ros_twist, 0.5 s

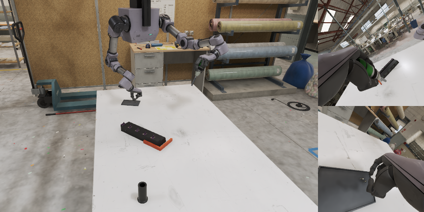R 168 -148 31, 5 12 -99, -24 97 10, 0, tips 15 36 108, 22 57 110, 5 43 74, -11 40 66, -27 37 59. L 650 50 382, -5 -43 -90, 7 90 -44, 29, tips 15 -21 124, 22 -65 125, 5 -64 125, -12 -43 56, -28 -40 51. Base. Camera 1629 -1036 831, -71 55 -45, 60 80 2

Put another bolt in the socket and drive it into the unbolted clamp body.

right_twist: {linear: {x: -0.023, y: -0.010, z: -0.037}, angular: {x: 0.00, y: 0.00, z: 0.00}}
right_gripper: {position: 0.000}
right_thumb: {thumb_x: 0.000, thumb_y: 0.000, thumb_z: 0.000}
right_index: {index_x: 0.000, index_y: 0.000, index_z: 0.000}
right_middle: {middle_x: 0.000, middle_y: 0.000, middle_z: 0.000}
right_ring: {ring_x: 0.000, ring_y: 0.000, ring_z: 0.000}
right_little: {little_x: 0.000, little_y: 0.000, little_z: 0.000}
left_twist: {linear: {x: 0.000, y: 0.000, z: 0.000}, angular: {x: 0.00, y: 0.00, z: 0.00}}
left_gripper: {position: 0.014}
left_thumb: {thumb_x: 0.000, thumb_y: 0.000, thumb_z: 0.000}
left_index: {index_x: 0.000, index_y: 0.000, index_z: 0.000}
left_middle: {middle_x: 0.000, middle_y: 0.000, middle_z: 0.000}
left_ring: {ring_x: 0.000, ring_y: 0.000, ring_z: 0.000}
left_little: {little_x: 0.000, little_y: 0.000, little_z: 0.000}
cmd_vel: {linear: {x: 0.000, y: 0.000}, angular: {z: 0.000}}
